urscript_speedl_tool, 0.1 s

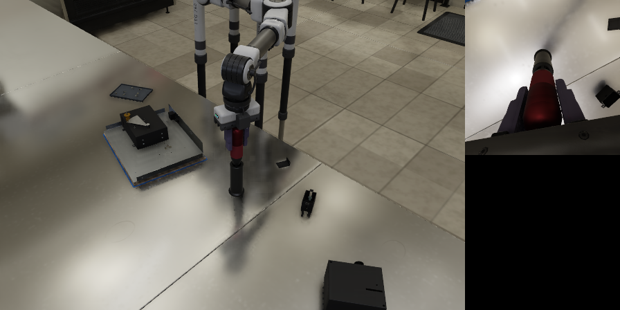R 10 670 849, 0 100 0, 89 0 45, 36. Base. Camera 856, 0 64 77, 100 0 0

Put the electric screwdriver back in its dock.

speedl(in_tool([0.000, 0.000, 0.020, 0.00, 0.00, 0.00]), a=5)
rq_move(255)
set_base([0.000, 0.000, 0.00])
